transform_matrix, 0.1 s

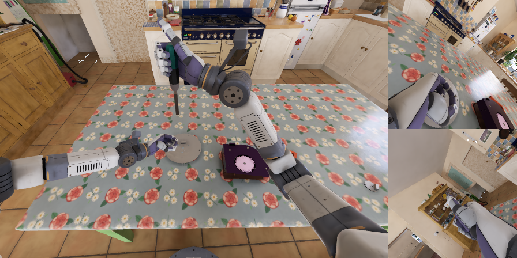R 486 110 1257, -28 95 14, 95 25 17, 0, tips 68 94 79, 22 41 71, 5 36 68, -11 34 65, -27 37 67. L 540 71 847, -4 -95 -29, -98 -1 18, 0, tips 18 -41 106, 19 -53 107, 6 -45 63, -10 -43 56, -22 -42 51. Base. Camera 130 0 1390, 68 0 -73, 0 -100 0
right matrix: -0.125 0.953 -0.275 0.486 -0.178 0.251 0.951 0.110 0.976 0.168 0.138 1.257; gripper: 0.000; thumb: 0.068 0.094 0.079; index: 0.022 0.041 0.071; middle: 0.005 0.036 0.068; ring: -0.011 0.034 0.065; little: -0.027 0.037 0.067
left matrix: 0.173 -0.984 -0.045 0.540 -0.297 -0.009 -0.955 0.071 0.939 0.179 -0.293 0.847; gripper: 0.000; thumb: 0.018 -0.041 0.106; index: 0.019 -0.053 0.107; middle: 0.006 -0.045 0.063; ring: -0.010 -0.043 0.056; little: -0.022 -0.042 0.051
base: 0.000 0.000 0.000

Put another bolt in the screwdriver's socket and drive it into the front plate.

right matrix: -0.127 0.953 -0.276 0.486 -0.173 0.252 0.952 0.111 0.977 0.169 0.133 1.258; thumb: 0.064 0.096 0.079; index: 0.022 0.041 0.068; middle: 0.005 0.039 0.062; ring: -0.011 0.036 0.061; little: -0.028 0.038 0.064
left matrix: 0.144 -0.988 -0.054 0.534 -0.199 0.025 -0.980 0.060 0.969 0.152 -0.193 0.864; thumb: 0.019 -0.047 0.102; index: 0.020 -0.047 0.104; middle: 0.006 -0.045 0.064
